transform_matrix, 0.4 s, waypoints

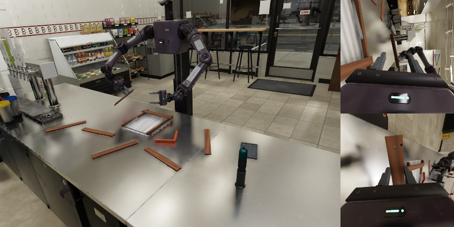R 456 -208 146, -25 69 -68, -14 67 73, 37. L 520 137 182, 36 -93 -7, -16 -13 98, 61. Base. Camera 1640 1214 751, -71 -57 -42, -60 80 -6
right matrix: -0.958 -0.137 -0.251 0.456 -0.276 0.671 0.688 -0.208 0.074 0.728 -0.681 0.146; gripper: 0.037
left matrix: 0.918 -0.159 0.365 0.520 0.346 -0.132 -0.929 0.137 0.196 0.978 -0.066 0.182; gripper: 0.061
base: 0.000 0.000 0.000

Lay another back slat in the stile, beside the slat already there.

right matrix: -0.944 -0.097 -0.316 0.439 -0.329 0.362 0.872 -0.096 0.030 0.927 -0.374 0.186; gripper: 0.000
left matrix: 0.939 -0.054 0.340 0.518 0.345 0.153 -0.926 0.101 -0.002 0.987 0.163 0.194; gripper: 0.065
